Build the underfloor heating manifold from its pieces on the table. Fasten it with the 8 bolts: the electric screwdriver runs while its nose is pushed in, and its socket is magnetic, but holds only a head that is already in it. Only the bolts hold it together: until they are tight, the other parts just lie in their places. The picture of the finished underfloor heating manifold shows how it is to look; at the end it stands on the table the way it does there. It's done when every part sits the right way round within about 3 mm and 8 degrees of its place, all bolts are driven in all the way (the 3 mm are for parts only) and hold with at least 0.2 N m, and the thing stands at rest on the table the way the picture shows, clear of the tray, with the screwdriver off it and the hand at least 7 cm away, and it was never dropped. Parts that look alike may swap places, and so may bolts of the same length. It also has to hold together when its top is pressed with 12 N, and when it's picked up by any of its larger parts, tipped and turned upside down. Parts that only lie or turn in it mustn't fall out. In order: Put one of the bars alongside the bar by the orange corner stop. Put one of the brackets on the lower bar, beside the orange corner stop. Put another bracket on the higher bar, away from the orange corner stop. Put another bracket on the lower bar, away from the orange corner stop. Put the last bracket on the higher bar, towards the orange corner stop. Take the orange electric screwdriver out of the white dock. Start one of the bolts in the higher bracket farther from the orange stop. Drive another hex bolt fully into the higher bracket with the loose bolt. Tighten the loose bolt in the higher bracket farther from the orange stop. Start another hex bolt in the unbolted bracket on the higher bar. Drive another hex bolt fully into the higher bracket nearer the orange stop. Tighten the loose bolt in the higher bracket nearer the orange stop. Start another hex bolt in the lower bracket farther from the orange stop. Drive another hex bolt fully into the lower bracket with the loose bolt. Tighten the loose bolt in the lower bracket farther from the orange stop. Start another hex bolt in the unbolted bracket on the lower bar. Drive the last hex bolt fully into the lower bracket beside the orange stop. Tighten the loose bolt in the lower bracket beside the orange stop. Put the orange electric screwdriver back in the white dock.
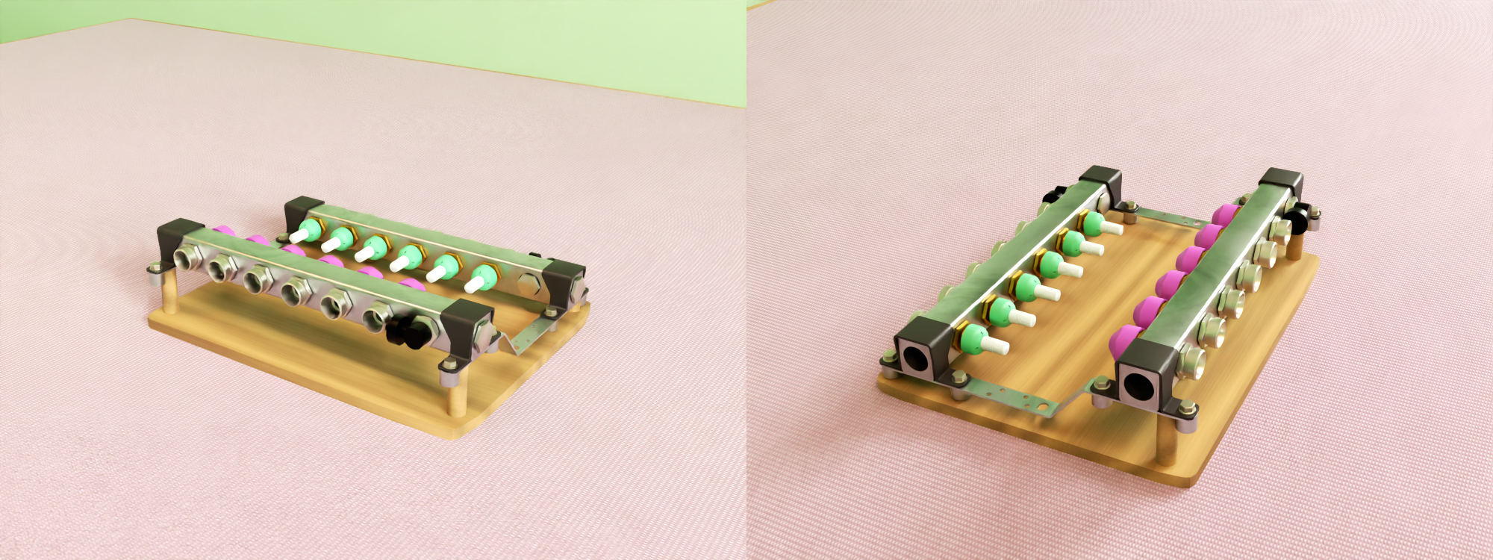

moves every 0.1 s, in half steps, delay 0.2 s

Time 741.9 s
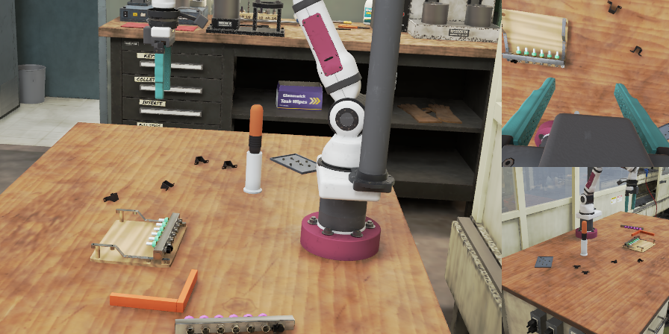C518 R455588644500600499505501600080

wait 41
R500502493
R498506482
R498510459500498500500
R499516437
R500522416500496500500
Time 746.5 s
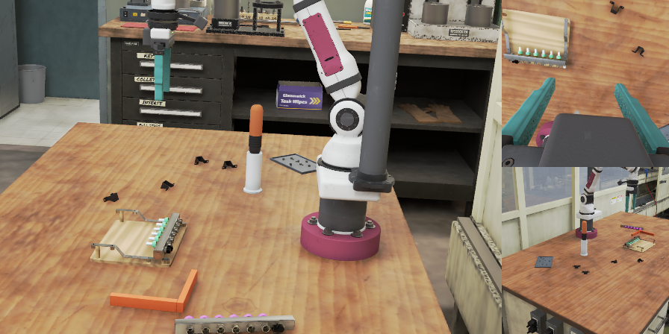C518 R455589640500600499505501600080

R502530403
R505534396498496501500
R510538393497496499500
R514540393497494499500
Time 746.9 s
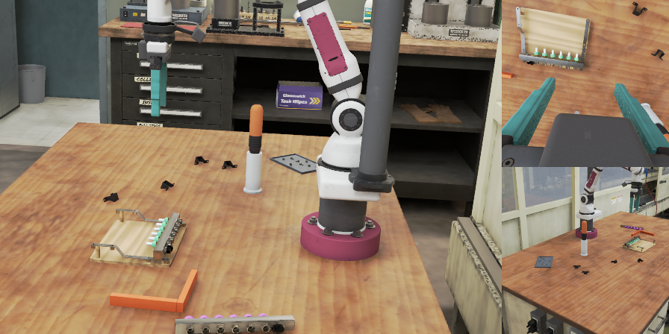C518 R455594622500600500502500600080

R518542395
R522542398498496501500
R524544398497496499500
R526546400497496499500
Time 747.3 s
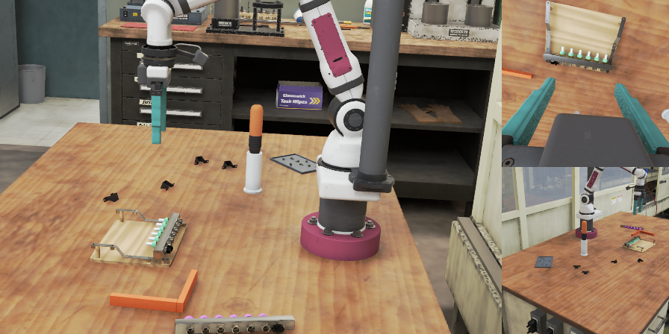C518 R458603600500600500499500600080

R528546401497496499500
R532546403497496499500
R535546404497496499500
R538546404497496499500
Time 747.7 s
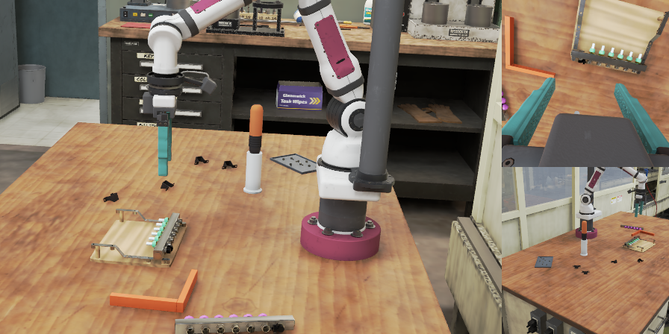C518 R464612580500600500496500600080

R540546405497496499500
R542546408497496499500
R547548412497496499500
R548550417496496500500
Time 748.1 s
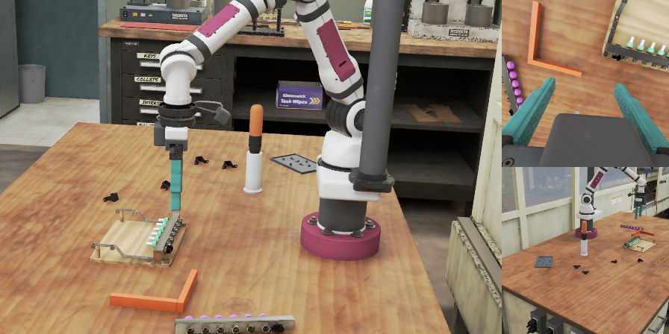C518 R472622561500600501494499600080

R548550417496496500500
R551552419497496499500
R555554422497496499500
R558558422497494499500
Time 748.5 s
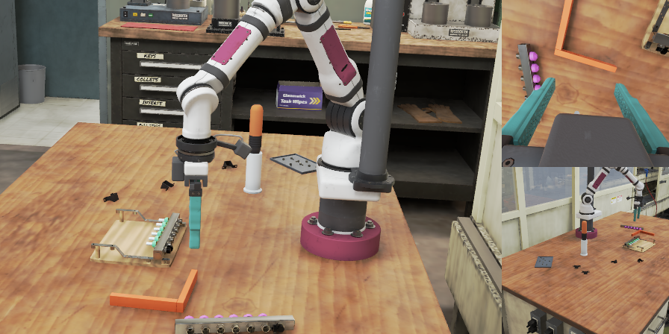C518 R483632544500600500491500600080

R560562426
R555560433497496499500
R546552441
R534540456497498499500
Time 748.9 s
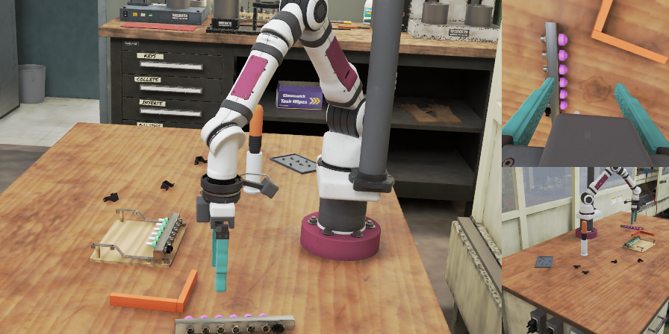C518 R494645530500600500488500599080

R523526469
R513514483
hold
hold
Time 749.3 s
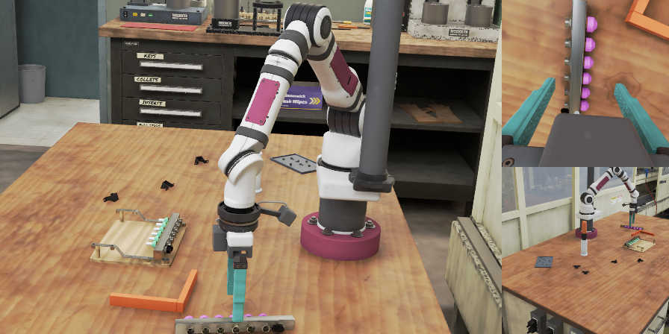C518 R500651523500600500487500599080

hold
hold
hold
hold
hold
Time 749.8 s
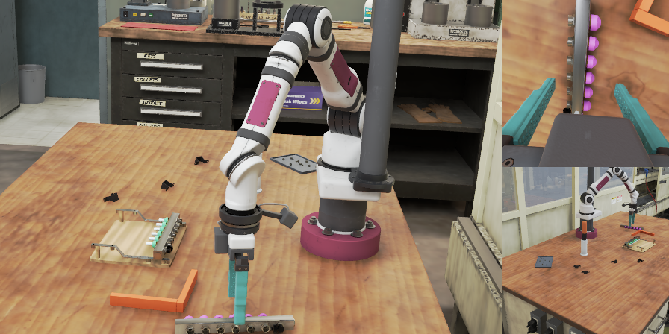C518 R500651523500600499487501599080

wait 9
R499502498500498500474
R499504498
R500510496
R499516494
R499522494503498501500
R499524494
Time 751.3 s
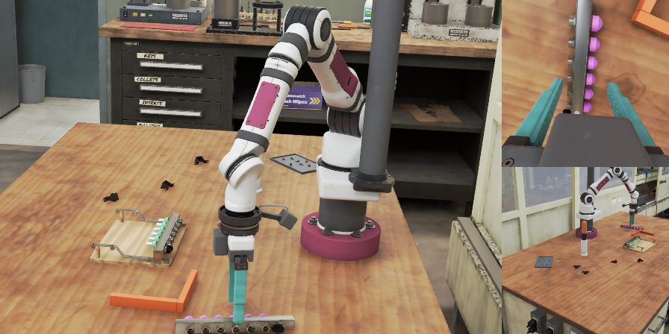C518 R500652522500600499486501599054

R499522494500498500500
R500516496
R500512500
R500508500
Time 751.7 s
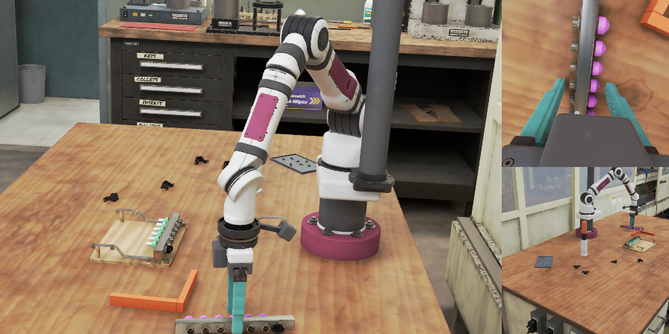C518 R499657521500600500485500599054

R500504500
R500502500
R500500500500500500476
R500500500
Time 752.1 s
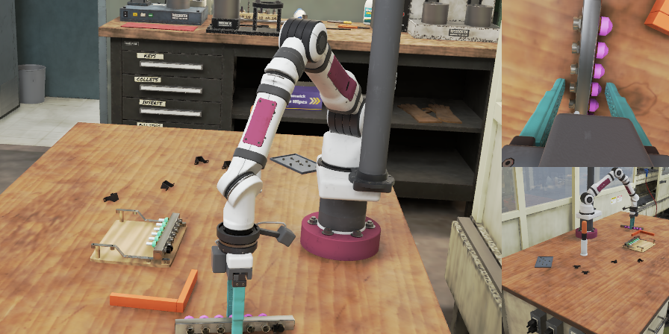C518 R499658521500600500485500599054

hold
hold
hold
hold
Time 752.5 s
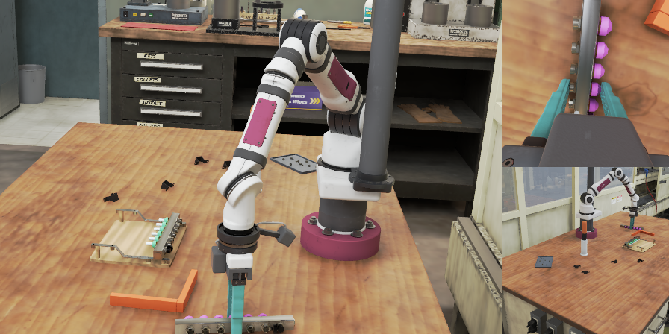C518 R499658521500600500485500599040

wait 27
R500498500
R498492501
R491480505500506500500
R482466513500512500500
R467452523500522500500
R449442536500532500500
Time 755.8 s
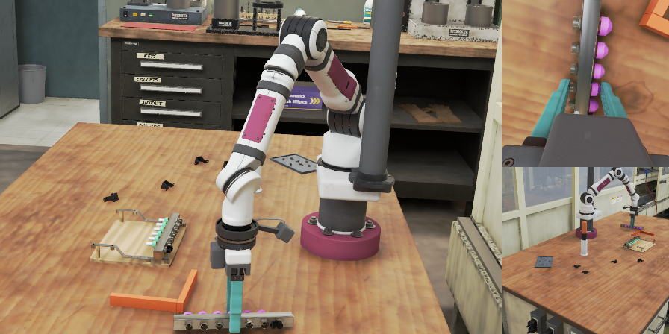C518 R498655522500600500489500599040

R436442549501540502500
R432446561501546502500
R429450567503550501500
R426458574502550499500
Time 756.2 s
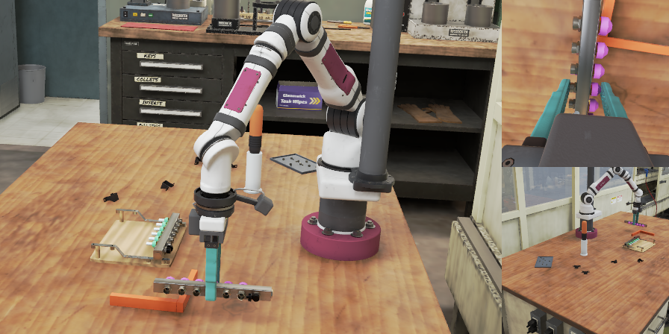C518 R486643531500600499516501599040

R423466578503552501500
R424472582501554502500
R426478585501554502500
R428482586501554502500
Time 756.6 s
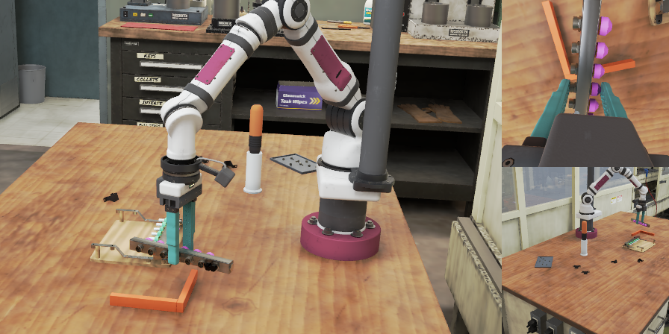C518 R471636547501600500550500586040

R429486588503554501500
R433492590503554501500
R437498592501554502500
R439502596501554502500
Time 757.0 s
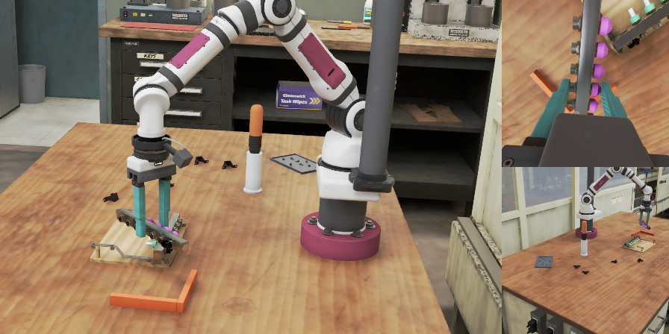C518 R456633565501600500579500561040

R443508598501554502500
R448516600503554501500
R455524598503552501500
R456534593503548501500
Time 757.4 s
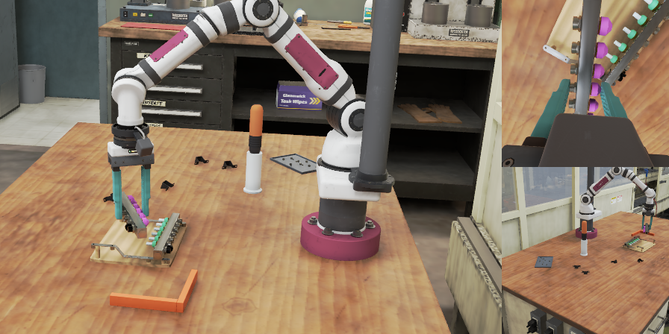C518 R445635584501600499596500527040

R461540582501542502500
R471540564501534502500
R482532544501522502500
R489522523501512502500
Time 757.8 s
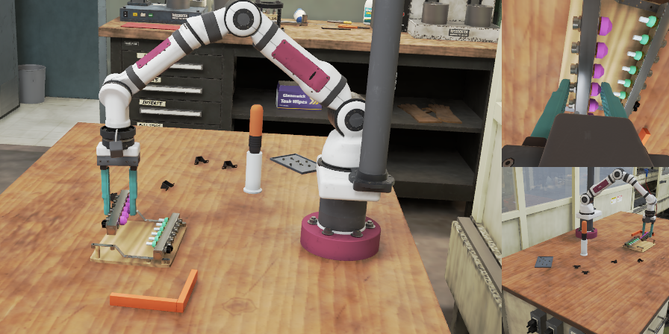C518 R437643601501600499600499497040

R495512510
R499504503501502502500
hold
hold
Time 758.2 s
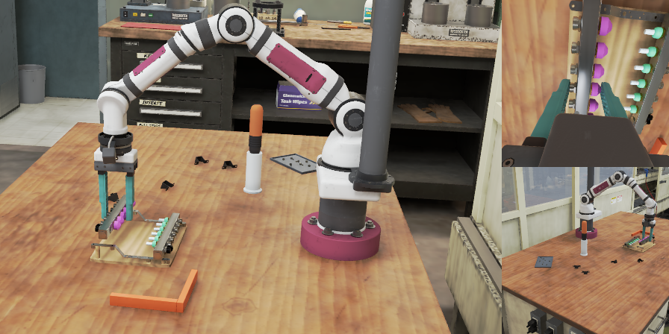C518 R436646604500600500600500492040

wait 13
R499500498
R499502498
R497504499
R498508501
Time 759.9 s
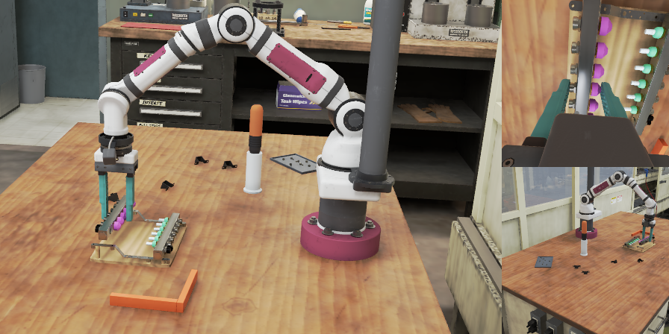C518 R436646604500600500600500492040

R500510500
R500510500
R500508500
R498506501
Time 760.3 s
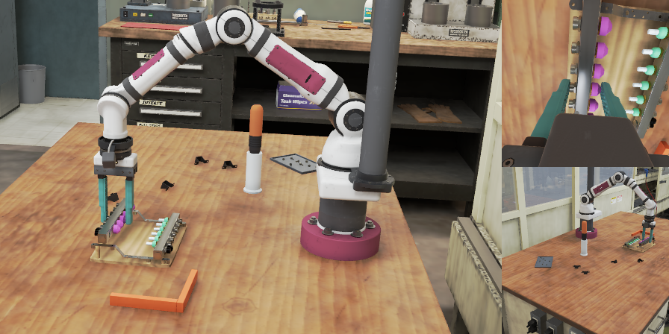C518 R436649604500600500600500492040

R500504500
hold
R500500500
R500500500499500498500
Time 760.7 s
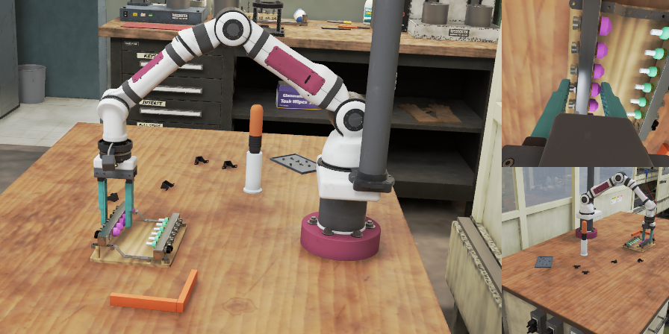C518 R436650604500600500600500492040

hold
hold
hold
hold
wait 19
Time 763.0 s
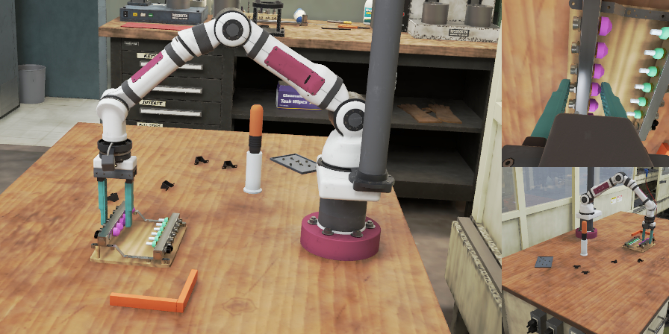C518 R436650604500600500600500492040

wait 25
R500502500500500500514
R500502500500500500512
hold
hold
hold
hold
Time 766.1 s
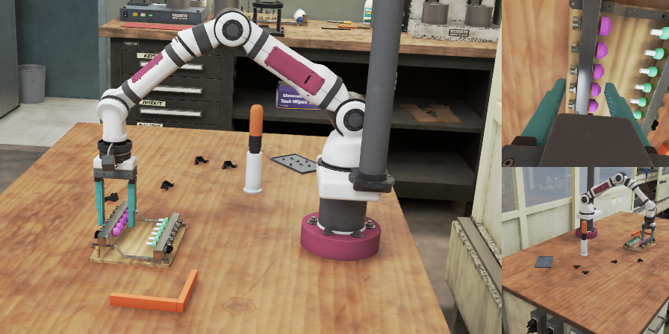C518 R436650604500600500600500492052

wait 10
R500498500
R500492500
R499482506500496500500
R496470512501492502500
R492464529499482503500
R485464549500468504508
